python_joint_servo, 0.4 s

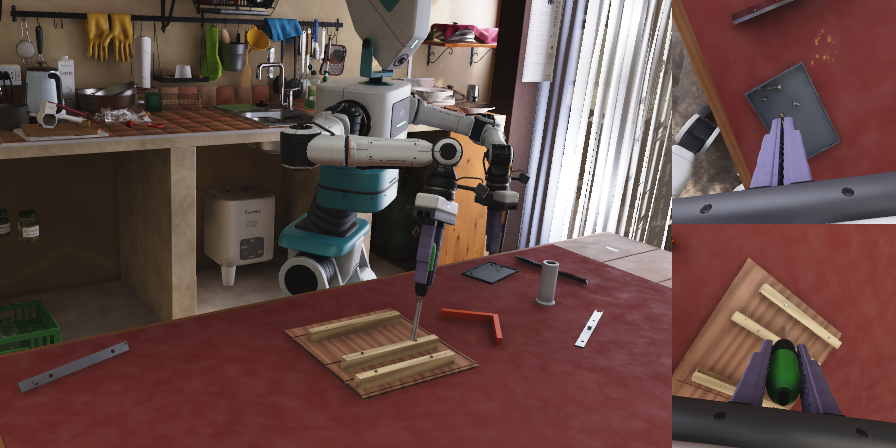R joints 84 91 -82 106 -108 98 26, 353 -576 175, -2 -33 -94, -20 -92 33, 30. L joints 78 21 -90 98 -102 82 124, 430 22 68, 4 -8 -100, 72 -69 8, 2. Torso joints 342. Base. Camera 589 -1949 702, -29 91 -29, 95 31 5
right.servo_j([1.463, 1.588, -1.425, 1.858, -1.882, 1.717, 0.447])
right.gripper.move(0.030)
left.servo_j([1.360, 0.365, -1.573, 1.719, -1.788, 1.434, 2.170])
left.gripper.move(0.002)
torso.move(0.342)
base.move(0.000, 0.000, 0.000)

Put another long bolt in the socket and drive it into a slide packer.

right.servo_j([1.470, 1.367, -1.393, 1.741, -1.829, 1.728, 0.436])
right.gripper.move(0.000)
left.servo_j([1.318, 0.504, -1.561, 1.831, -1.861, 1.263, 1.919])
left.gripper.move(0.004)
torso.move(0.348)
